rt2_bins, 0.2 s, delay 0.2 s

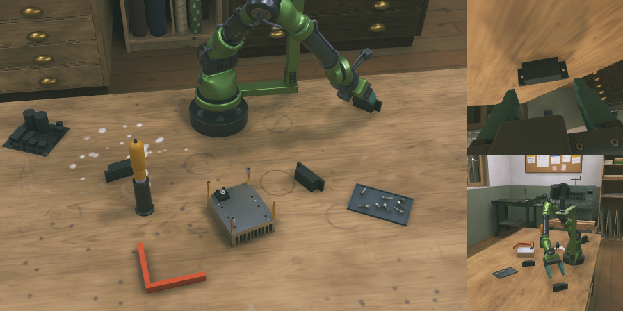R 26 406 74, -49 50 -72, -72 -69 1, 78. Camera 1372 -139 1070, -74 10 -66, 13 99 0

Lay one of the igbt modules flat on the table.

0 127 128 128 129 129 127 43
